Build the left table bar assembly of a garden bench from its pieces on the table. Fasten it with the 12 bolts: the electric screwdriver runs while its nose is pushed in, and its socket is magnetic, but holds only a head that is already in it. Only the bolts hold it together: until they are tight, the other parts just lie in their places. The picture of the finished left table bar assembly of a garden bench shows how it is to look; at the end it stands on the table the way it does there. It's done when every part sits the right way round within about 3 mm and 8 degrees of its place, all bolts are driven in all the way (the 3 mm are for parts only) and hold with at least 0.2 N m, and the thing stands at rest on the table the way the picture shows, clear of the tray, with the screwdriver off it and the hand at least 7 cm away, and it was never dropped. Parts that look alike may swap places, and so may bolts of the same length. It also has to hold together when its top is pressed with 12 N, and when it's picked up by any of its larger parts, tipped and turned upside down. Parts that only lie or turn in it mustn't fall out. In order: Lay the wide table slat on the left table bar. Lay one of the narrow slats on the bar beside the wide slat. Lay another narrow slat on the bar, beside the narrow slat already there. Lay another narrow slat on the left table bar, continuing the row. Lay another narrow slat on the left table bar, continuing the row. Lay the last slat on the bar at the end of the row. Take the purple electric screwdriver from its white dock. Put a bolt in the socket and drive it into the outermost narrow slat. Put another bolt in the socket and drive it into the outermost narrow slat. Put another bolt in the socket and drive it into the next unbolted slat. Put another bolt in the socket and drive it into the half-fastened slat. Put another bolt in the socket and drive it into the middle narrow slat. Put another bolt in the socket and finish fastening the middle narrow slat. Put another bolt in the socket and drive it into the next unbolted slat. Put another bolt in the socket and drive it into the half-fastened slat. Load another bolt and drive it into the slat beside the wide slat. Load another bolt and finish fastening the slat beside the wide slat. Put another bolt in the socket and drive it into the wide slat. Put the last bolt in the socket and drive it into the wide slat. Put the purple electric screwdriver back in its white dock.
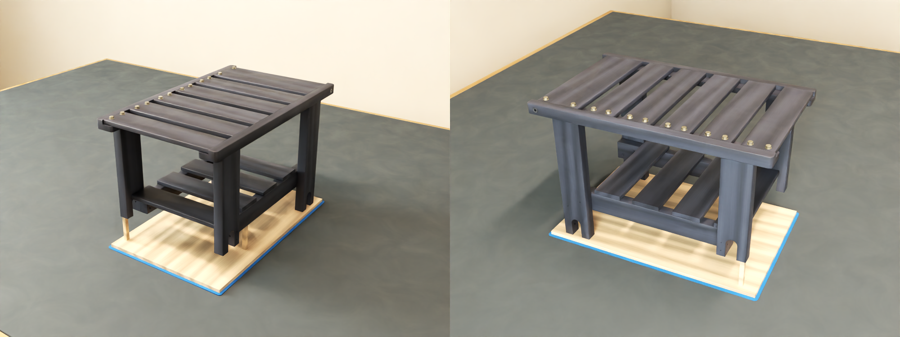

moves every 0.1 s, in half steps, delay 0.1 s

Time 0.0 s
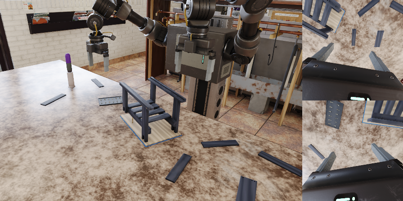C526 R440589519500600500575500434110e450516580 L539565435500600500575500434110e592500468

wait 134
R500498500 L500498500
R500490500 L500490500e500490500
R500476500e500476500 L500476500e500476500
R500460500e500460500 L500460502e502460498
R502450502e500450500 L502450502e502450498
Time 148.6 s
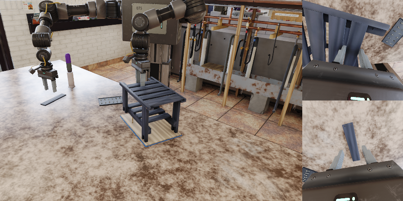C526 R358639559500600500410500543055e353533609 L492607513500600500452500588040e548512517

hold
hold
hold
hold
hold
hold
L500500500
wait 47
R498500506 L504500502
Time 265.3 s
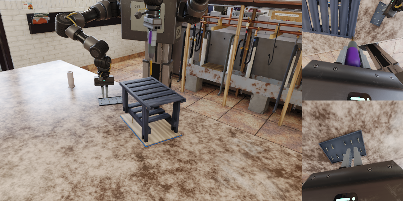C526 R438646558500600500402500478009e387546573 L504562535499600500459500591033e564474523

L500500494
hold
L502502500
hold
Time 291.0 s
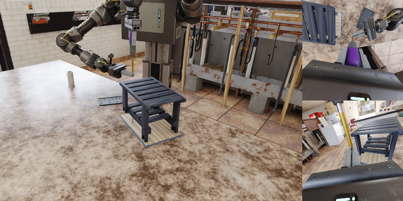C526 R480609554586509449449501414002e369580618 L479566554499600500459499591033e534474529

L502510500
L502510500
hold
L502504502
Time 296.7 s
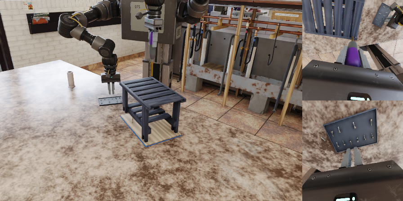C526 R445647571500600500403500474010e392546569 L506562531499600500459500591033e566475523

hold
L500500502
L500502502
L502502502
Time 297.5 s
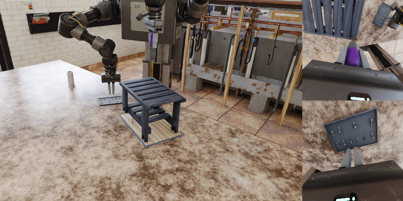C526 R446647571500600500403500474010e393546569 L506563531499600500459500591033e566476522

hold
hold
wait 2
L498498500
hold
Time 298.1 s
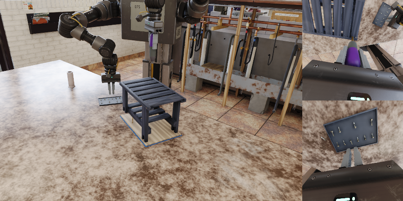C526 R446647571500600500403500474010e393546569 L506564531499600500459500591033e565476522

hold
hold
hold
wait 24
R500504498500496500500 L500500502
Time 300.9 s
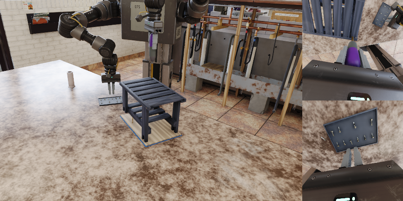C526 R446647571500600500403500474010e393546569 L506564531499600500459500591033e565477522

R502514496500490500500 L502504502e498496502
R502522492500484500500 L500508500
R502524488500484500500 L500508498
R500520490500486500500 L500508500
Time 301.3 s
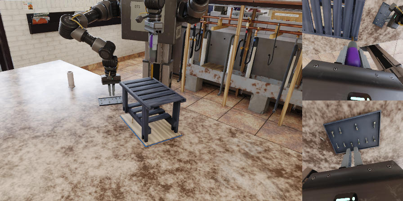C526 R446650570500600500406500466010e393549569 L506566531499600500459500591033e565477522

R500516494e508504496 L500506500
R500512500 L500506502
R500508500
R500506502
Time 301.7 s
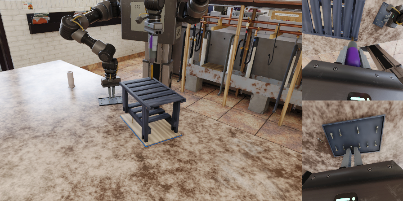C526 R446653569500600500407500463010e394550569 L506566531499600500459500591033e565477522

R500506500
R500506500 L502504500
hold
R500502500500500500490
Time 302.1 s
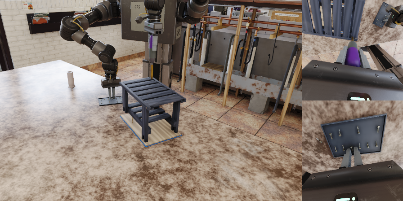C526 R446654569500600500407500463010e394550569 L506566531499600500459500591033e565477522

hold
hold
hold
hold
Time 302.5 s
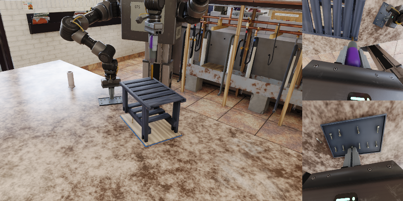C526 R446654569500600500407500463002e394550569 L506566531499600500459500591033e565477522

hold
hold
L502506500
R500494500498500498500
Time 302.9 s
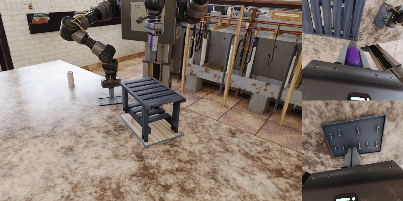C526 R446654569500600500407500463002e394550569 L506566531499600500459500591033e565477522

R502482500496498496500
R510460494490492484500 L500506500
R522442488480484470500
R536428484470476454500
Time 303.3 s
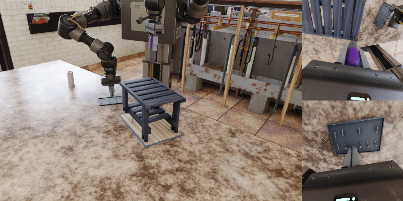C526 R448647568510599494410507458002e387547573 L506567531499600500459500591033e565477521

R546424482461472446500
R552424480455470442500
R552424480449470442500 L500506498
R550426480445474443500e425558641
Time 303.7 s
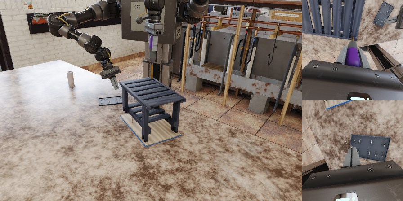C526 R457634565543587475423521439002e371549589 L506567531500600500459500591032e565477521

R550428478443478445500
R552428472439480445500
R552428470436482447500 L502508498
R552432470438488451500 L502510500
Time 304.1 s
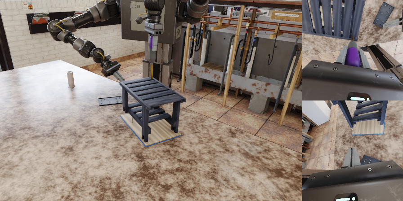C526 R468618560576547455443515419002e361564616 L506567531499600500459500591032e565477521

R558438469442492455500 L500508500
R556454471454494464500 L500506500
R546474474470498476500e536550484
R530492482484500488500
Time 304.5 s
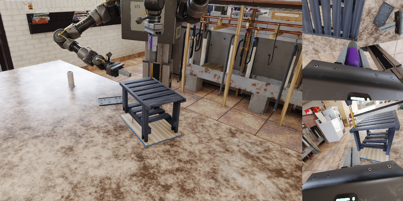C526 R478609555586512450449502414002e367576617 L506567531500600500459500591032e564477521

L500508498
R504500498498500498500
hold
hold
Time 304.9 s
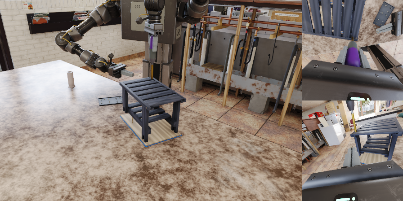C526 R480609554586509449449500414002e369578616 L506567531499600500459500591032e564477521

hold
hold
L500508500
L500508500
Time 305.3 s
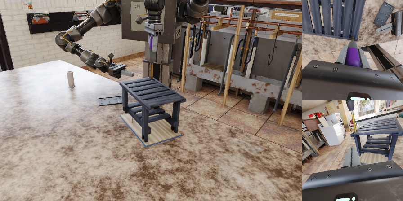C526 R480609554586509449449500414002e369578616 L506567531499600499459500591032e565478521

hold
hold
hold
hold
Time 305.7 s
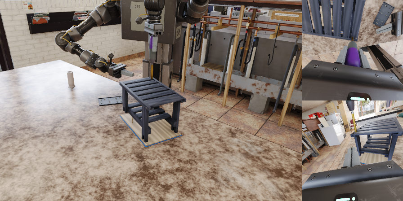C526 R480609554586509449449500414002e369578616 L506567531499600500459500591032e565478521

hold
hold
hold
hold
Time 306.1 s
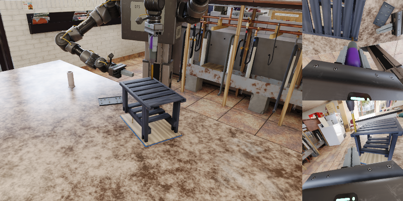C526 R480609554586509449449500414002e369578616 L506567531499600499459500591032e565478521

hold
L502498502
L502488502
L502488502
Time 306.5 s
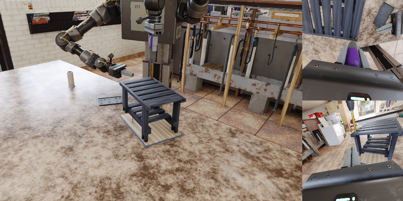C526 R480609554586509449449500414002e369578616 L506566531499600499459500591032e565477522

L500496502
L498506500
L498514500
L500512498
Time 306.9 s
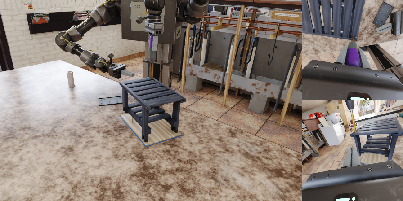C526 R480608554586509449449500414002e369578616 L506567531499600500459500591032e565477521

L500510498
hold
hold
hold
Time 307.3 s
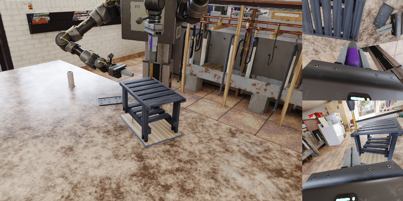C526 R480609554586509449449500414002e369578616 L505567531498600500459499591032e565478521

hold
hold
hold
hold
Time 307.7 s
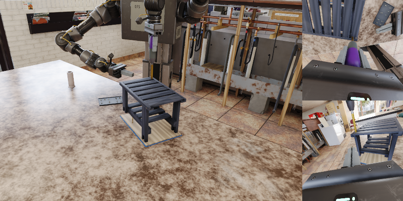C526 R480609554586509449449500414002e369578616 L506567531499600500459500591033e565478521

L500508498
hold
hold
hold
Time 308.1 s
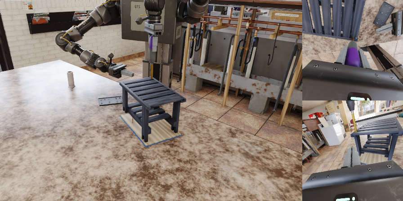C526 R480609554586509449449500414002e369578616 L506567531499600500459500591033e564478521

hold
hold
hold
hold
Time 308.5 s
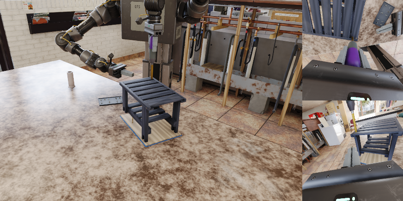C526 R480609554586509449449500414002e369578616 L506567531499600500459500591032e564478521

L500502500
L502492500
L502488500
L500492500
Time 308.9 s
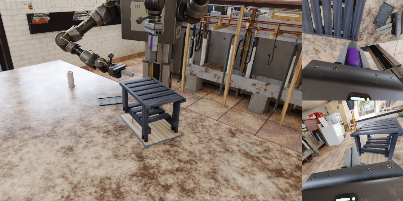C526 R480609554586509449449500414002e369578616 L506566531499600500459500591032e565477521

L500500500
L500508500
L500512502
hold
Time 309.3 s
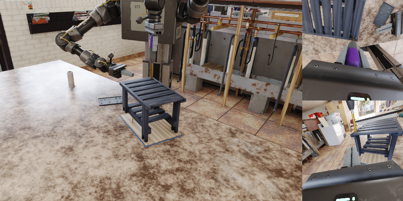C526 R480608554586509449449500414002e369578616 L506567531499600500459500591032e565478521

L500508500
L500508500
hold
L500508502
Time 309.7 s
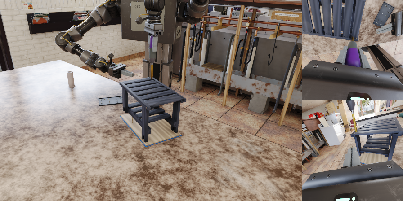C526 R480609554586509449449500414002e369578616 L505567531498600500459500591032e565478521

hold
hold
hold
hold
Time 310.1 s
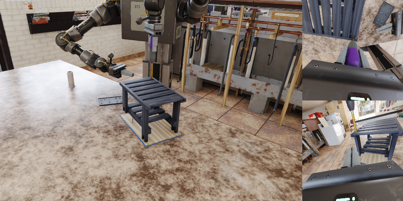C526 R480609554586509449449500414002e369578616 L506567531499600500459500591032e564478521

hold
hold
hold
hold
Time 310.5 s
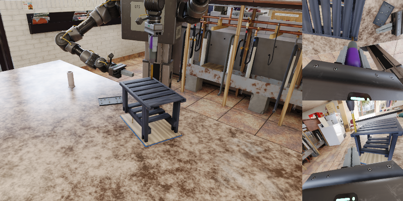C526 R480609554586509449449500414002e369578616 L506567531499600500459500591032e564478521

hold
hold
hold
hold
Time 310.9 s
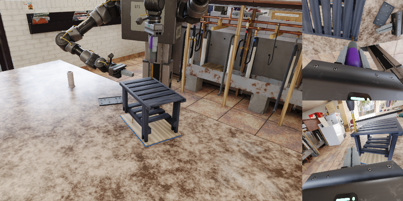C526 R480609554586509449449500414002e369578616 L506567531499600499459500591032e564478521

L500498502
L502488500
L502488500
hold
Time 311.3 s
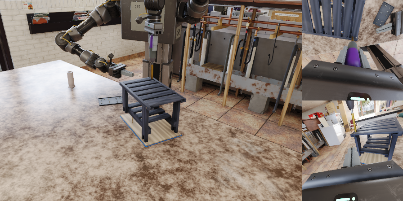C526 R480609553586509449449500414002e369578616 L506566531499600500459500591032e565477521

L500504502
L498514502
L498514502
hold
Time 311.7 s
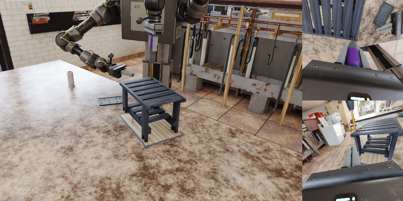C526 R480608554586509449449500414002e369578616 L506567531499600500459500591032e565478521

L500508500
hold
hold
hold
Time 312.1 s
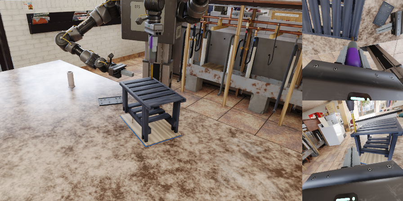C526 R480609554586509449449500414002e369578616 L506567531500600499459500591032e564478521

L500506500
L500506500
hold
hold
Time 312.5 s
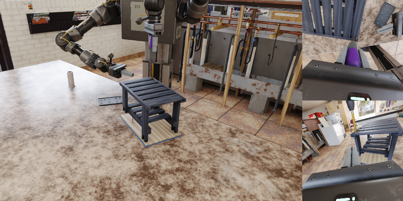C526 R480609554586509449449500414002e369578616 L506567531500600499459501591032e564478521

hold
hold
hold
hold
